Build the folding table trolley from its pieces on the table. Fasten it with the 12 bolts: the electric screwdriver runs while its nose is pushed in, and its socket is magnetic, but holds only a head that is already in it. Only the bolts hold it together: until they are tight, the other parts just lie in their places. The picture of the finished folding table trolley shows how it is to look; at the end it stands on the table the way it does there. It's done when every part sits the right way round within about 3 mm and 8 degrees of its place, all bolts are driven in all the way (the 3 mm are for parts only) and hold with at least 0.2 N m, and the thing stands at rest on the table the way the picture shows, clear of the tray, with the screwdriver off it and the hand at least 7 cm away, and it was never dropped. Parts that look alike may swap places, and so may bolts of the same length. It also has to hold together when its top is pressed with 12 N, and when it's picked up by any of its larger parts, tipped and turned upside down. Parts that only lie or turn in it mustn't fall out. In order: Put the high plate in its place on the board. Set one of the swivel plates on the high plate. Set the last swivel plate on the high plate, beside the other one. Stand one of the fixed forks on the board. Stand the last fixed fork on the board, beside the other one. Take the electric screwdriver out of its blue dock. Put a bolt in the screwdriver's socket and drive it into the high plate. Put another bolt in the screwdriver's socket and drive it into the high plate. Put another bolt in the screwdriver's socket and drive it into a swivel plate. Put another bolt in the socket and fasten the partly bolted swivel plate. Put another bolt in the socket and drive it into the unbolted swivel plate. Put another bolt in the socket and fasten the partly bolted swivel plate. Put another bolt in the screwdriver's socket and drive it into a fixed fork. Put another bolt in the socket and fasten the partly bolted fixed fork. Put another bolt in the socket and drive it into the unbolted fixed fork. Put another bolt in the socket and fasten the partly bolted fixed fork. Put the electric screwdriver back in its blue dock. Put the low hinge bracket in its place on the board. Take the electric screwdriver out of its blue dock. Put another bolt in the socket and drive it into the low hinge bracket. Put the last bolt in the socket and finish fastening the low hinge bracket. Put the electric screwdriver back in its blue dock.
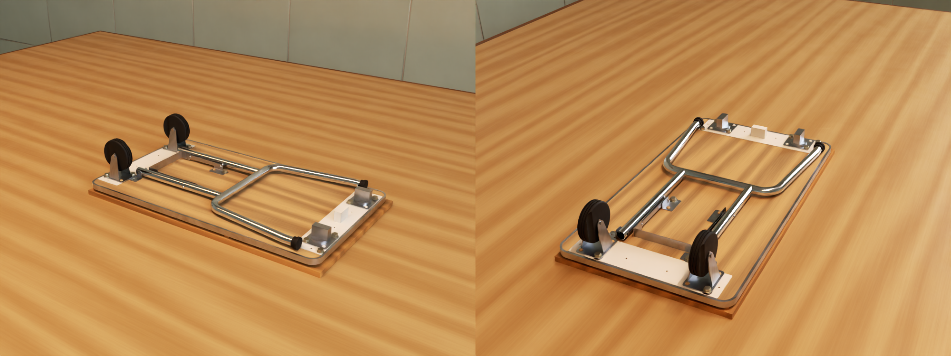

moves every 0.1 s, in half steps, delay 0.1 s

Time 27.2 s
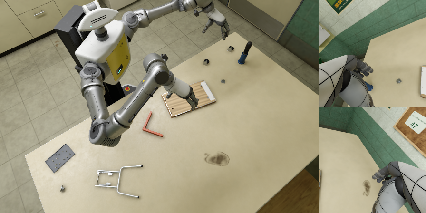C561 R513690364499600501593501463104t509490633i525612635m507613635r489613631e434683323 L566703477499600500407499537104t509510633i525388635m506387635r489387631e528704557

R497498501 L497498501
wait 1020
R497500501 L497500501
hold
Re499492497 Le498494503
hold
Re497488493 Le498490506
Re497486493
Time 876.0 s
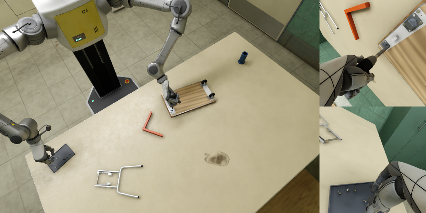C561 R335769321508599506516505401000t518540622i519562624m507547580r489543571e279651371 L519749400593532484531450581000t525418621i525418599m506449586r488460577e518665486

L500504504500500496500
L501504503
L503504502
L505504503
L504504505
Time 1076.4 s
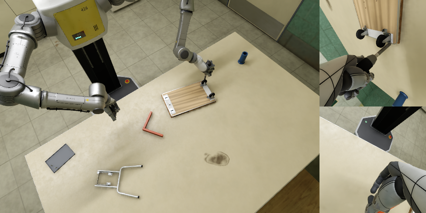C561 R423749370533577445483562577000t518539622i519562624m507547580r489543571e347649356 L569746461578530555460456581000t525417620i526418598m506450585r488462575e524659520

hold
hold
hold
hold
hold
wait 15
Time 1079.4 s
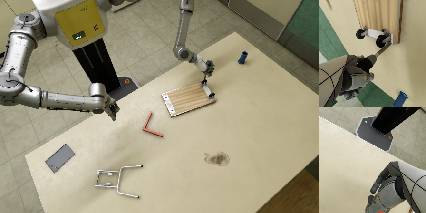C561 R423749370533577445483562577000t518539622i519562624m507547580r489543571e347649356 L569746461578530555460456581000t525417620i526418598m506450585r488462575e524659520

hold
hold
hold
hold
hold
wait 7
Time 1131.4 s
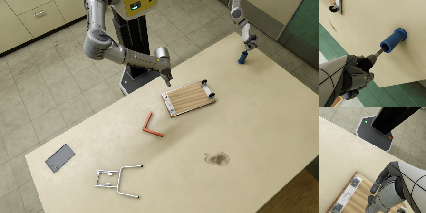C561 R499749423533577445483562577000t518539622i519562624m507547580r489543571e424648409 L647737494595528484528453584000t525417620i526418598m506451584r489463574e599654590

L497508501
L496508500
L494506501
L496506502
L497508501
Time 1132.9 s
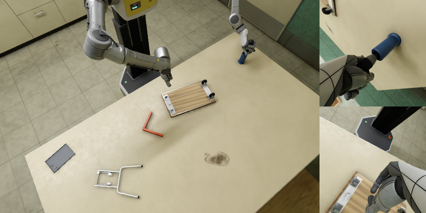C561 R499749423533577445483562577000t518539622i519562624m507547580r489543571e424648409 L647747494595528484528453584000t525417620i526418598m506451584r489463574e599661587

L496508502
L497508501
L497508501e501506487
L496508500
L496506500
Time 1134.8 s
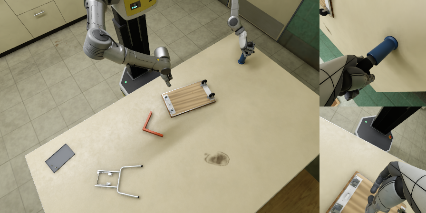C561 R499749423533577445483562577000t518539622i519562624m507547580r489543571e424647410 L647751494595528484528453584000t523428626i525413608m506447592r488462579e599663586

Li500467495m501428502r501404514
L497498501t495540481i500484493m500462491
L497498501501500498500t498519486i500492495m500487493
Lr501493494
Lm500498499
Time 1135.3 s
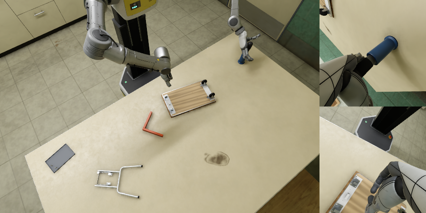C561 R499749423533577445483562577000t518539622i519562624m507547580r489543571e424647409 L647751494595528484528453584104t506535618i525360613m506359614r489359611e599663586

hold
hold
hold
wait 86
L482494495
L459490490
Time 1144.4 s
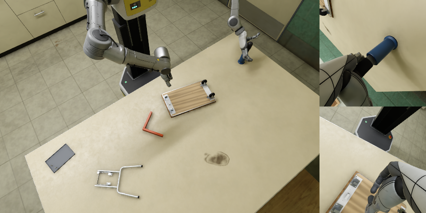C561 R499749423533577445483562577000t518539622i519562624m507547580r489543571e424647410 L647751494595528484528452584104t506539615i525358612m506357612r489357608e599663586

L438486486
L424482482
L422478481
L430474484e503492481
L439472485
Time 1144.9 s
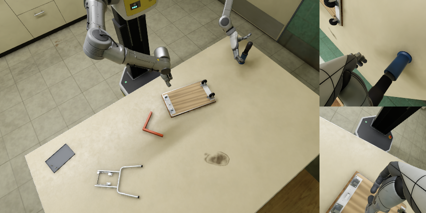C561 R499749423533577445483562577000t518539622i519562624m507547580r489543571e424647409 L629747490595528484528453583104t506539615i525358612m506357612r489357608e599662584

L448470485
L458470487
L470470491
L483478496
L493490500
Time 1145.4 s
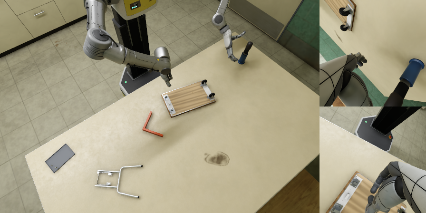C561 R499749423533577445483562577000t518539622i519562624m507547580r489543571e424647410 L618740487595528484528452583104t506539615i525358612m506357612r489357608e600660581

hold
L498498499
hold
Li500500501
Lt500497503i498504506m500510505r499502502
Lt501489509i495512514m498544509r498527512
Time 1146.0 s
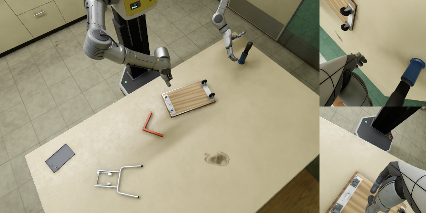C561 R499749423533577445483562577000t518539622i519562624m507547580r489543571e424647410 L618739486595528484528452584104t506539615i525358612m506357612r489357608e600659581

Lt502479515i493523519m499578492r498574505
Lt503476514i494524516m501579470r500591472
Lt502483509i496515508m502549461r502566453
Lt501490504i498510504r502526461
hold
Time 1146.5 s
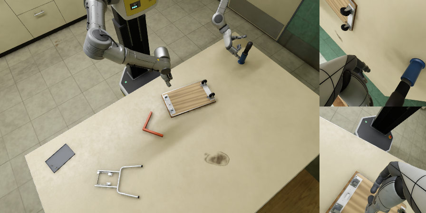C561 R499749423533577445483562577000t518539622i519562624m507547580r489543571e424647410 L618739486595528484528452584082t508515631i517383633m506449592r488452589e600659581

Li500503501m500501496r501501495
hold
Lm500500499
Lr500500499
hold
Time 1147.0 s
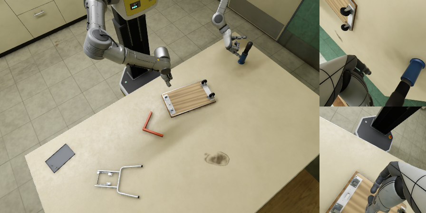C561 R499749423533577445483562577000t518539622i519562624m507547580r489543571e424647410 L618739486595528484528452584072t509510633i516390635m507453580r490457572e600659581

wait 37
L496498500t500496501i500501500
R483492494502502501500 L479500492t501493501i500504501
R463484484503506502500 L457504482t501490501i500507500
R447476471510518504500 L436508471500496496500t502490500i500506499e502530442
R438468463515532507500 L422514462502492494500t502490500i500506499
R430464460521542508500 L414514457503488492500t502490497i500506499
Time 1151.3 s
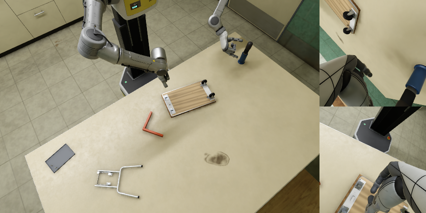C561 R493746420528579446487559580000t518539622i519562624m507547580r489543571e417646409 L610741483595527485527452584058t510500634i516399636m507453580r489457571e600663575

R429464459526550507500 L412514456504484490500t502490494i500508496e481562393
R429466459530556505500 L408514455505484489500t502490491i500510493
R430466458531558503500 L405514456506484490500t502491491i500510490
R429466459533558500500 L405516456506484494500t502490494i500510492e452564389
R430466460533556497500 L407516457505484496500t502491497i501510495
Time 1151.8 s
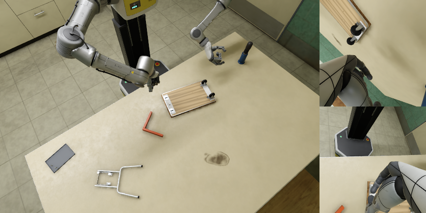C561 R473737409500592461525537589000t518539622i519562624m507547580r489543571e395644409 L587745471598520499512447584034t514483625i516413628m507453580r489457571e594680548

R430466460530556493500 L408516458507486500500i501510498
R430466460527556491500 L413516458508490505500i501510500e443540418
R432468461524550489500 L413514458509496513500t500498500i501510500
R436472466519540489500 L412512460509500520500t500497500i501510500
R443476473515530491500 L412512460509506527500t501495500i501505500
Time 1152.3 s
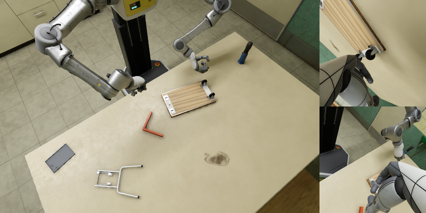C561 R455728399495599490569511572000t518539622i519562624m507547580r489543571e371644416 L562750460597522510505441581018t516475622i518429624m507453580r489457571e579693524

R452478479512524493500 L416512461511512535500t501492500i500504500e472504466
R461482482505516496500 L416512461512520544500t501490500i500502500
R468484487501508498500 L415508462512526548500t500497499i501506498
R480488494 L417508466514530552500t500491497i502512495m500500497r500500497
L424506466517534556500t501489495i503514493
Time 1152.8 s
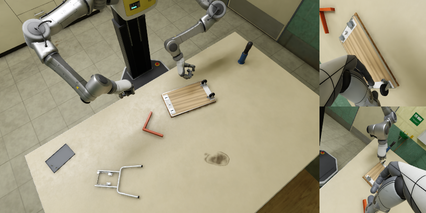C561 R442723393500600500582500557000t518539622i519562624m507547580r489543571e359643422 L537755448585552502535439571004t517465622i519436624m507453580r489457571e572695516

L431506468517538558500t500491497i501508496m500500496r500500497
L435506468517540556500t499503502i498491504m500500502r500500502
L433506467518540554500r500500503
L433508464518542554500
L432508461517542551500m500500502
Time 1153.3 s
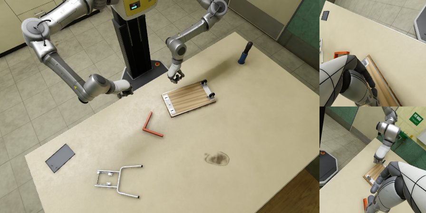C561 R441722393499600500582501557000t518539622i519562624m507547580r489543571e358642423 L515759438549587492582458540000t518461621i519439623m507453579r489457570e572692514

L430510460518542550500
L429510462517538544500
L433510464512532536500
L440508471509524527500
L447506478505518518500
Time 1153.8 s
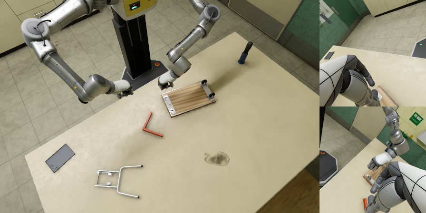C561 R441722393499600500582501557000t518539622i519562624m507547580r489543571e358642423 L494763428507600497600493502001t518462622i519436623m507453580r489457571e558693501

L456506484504510509500
L465506485
L479502492
hold
L501498503
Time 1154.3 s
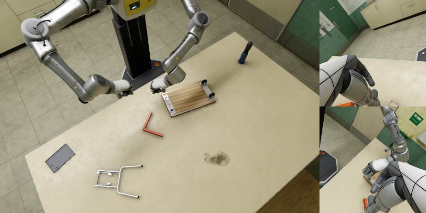C561 R441722393499600500582501557000t518539622i519562624m507547580r489543571e358642423 L483765423498600501600502493001t518462622i519436623m507453580r489457571e545695494

hold
hold
hold
B501497500
B503492500
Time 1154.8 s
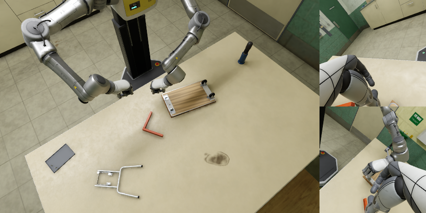C561 R441722393499600500582501557000t518539622i519562624m507547580r489543571e358642423 L482765422498600500600502493001t518462622i519436623m507453580r489457571e545695494

B506487500
B508481500
B511475500
B513469500
B515464499
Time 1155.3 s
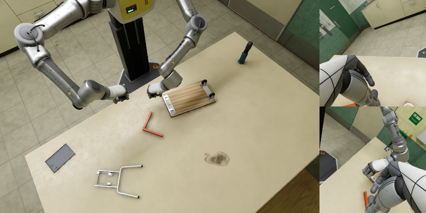C561 R435722384499600500582501557000t518539622i519562624m507547580r489543571e353643415 L477765413498600500600502493001t518462622i519436623m507453580r489457571e540695486

B517459499
B519455499
B521451500
B522447500
B523444499
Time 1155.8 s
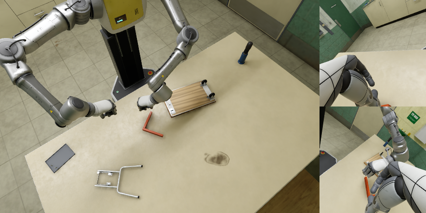C561 R421722361499600500582501557000t518539622i519562624m507547580r489543571e340642394 L462765391498600500600502493001t518462622i519436623m507453580r489457571e526695465

B525442499
B526439499
B526438499
B526437499
B527436499
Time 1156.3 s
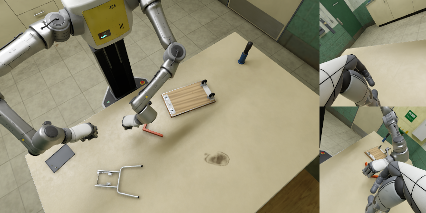C561 R401722331499600500582501557000t518539622i519562624m507547580r489543571e320642365 L442765361498600501600502493001t518462622i519436623m507453580r489457571e507695435

B527437499
B526438499
B525439499
B525441499
B524443499
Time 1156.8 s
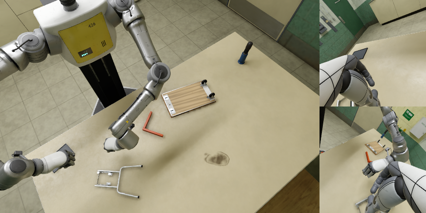C561 R380722300499600500583501556000t518539622i519562624m507547580r489543571e299642334 L422765330498600501600502492001t518462622i519436623m507453580r489457571e487695404

B523446500
B521450500
B519454499
R501496506500500500500 B517458499
B516463500
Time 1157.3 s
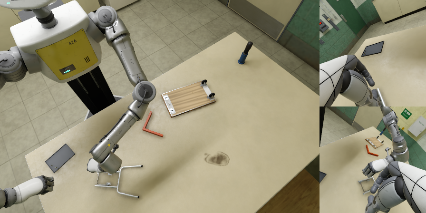C561 R363722275500600500583500556000t518539622i519562624m507547580r489543571e282642308 L405765304498600501600502492001t518462622i519436623m507453580r489457571e470695378

B514468500
B511473499
B509478499
B507484500
B504491500
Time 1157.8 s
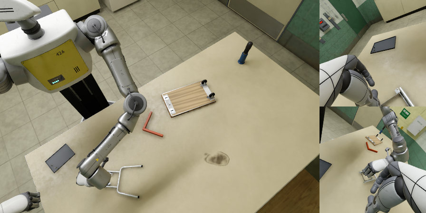C561 R354722261500600500583500556000t518539622i519562624m507547580r489543571e272642293 L395765291498600501600502492001t518462622i519436623m507453580r489457571e460695362

B501496500
hold
hold
hold
hold
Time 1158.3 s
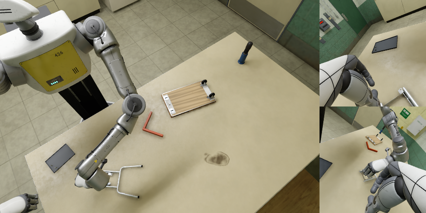C561 R353722260500600500583500556000t518539622i519562624m507547580r489543571e270642291 L395764290498600500600502492001t518462622i519436623m507453580r489457571e458695360

hold
hold
hold
hold
hold
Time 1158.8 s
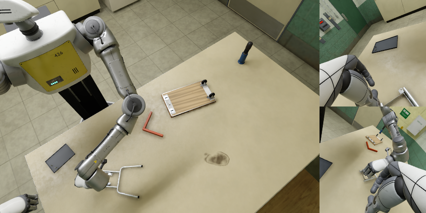C561 R353722260500600500583500556000t518539622i519562624m507547580r489543571e270642291 L395765289498600500600502492001t518462622i519436623m507453580r489457571e458695360

hold
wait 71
L508512505
L518530509500498500500
L521544511
L518550509
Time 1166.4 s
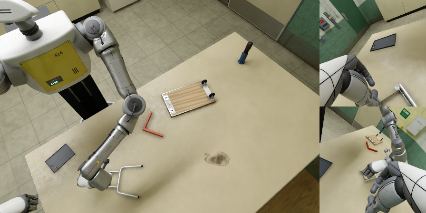C561 R353722260500600500583500556000t518539622i519562624m507547580r489543571e270642291 L397769290498600501600502493001t518462622i519436623m507453580r489457571e458697361

L511546505500498500500
L505540503
L501532503
L500524504
L501512503
